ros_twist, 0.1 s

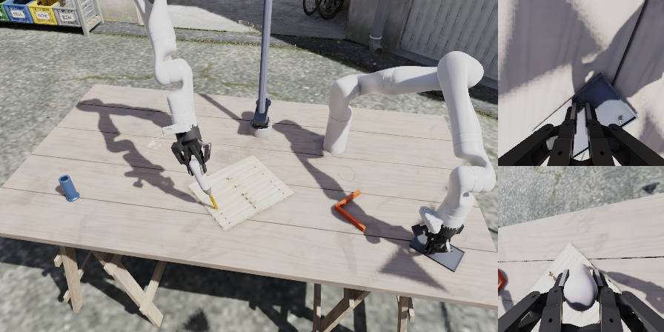R 494 -146 204, 36 26 -90, -5 -95 -30, 35. L 550 633 28, -1 0 -100, -96 -27 1, 11. Camera 1323 159 1017, -72 -12 -68, -16 99 0

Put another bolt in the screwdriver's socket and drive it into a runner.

right_twist: {linear: {x: -0.001, y: 0.078, z: 0.008}, angular: {x: -0.38, y: -0.01, z: -0.04}}
right_gripper: {position: 0.025}
left_twist: {linear: {x: 0.000, y: 0.000, z: 0.000}, angular: {x: 0.00, y: 0.00, z: 0.00}}
left_gripper: {position: 0.011}
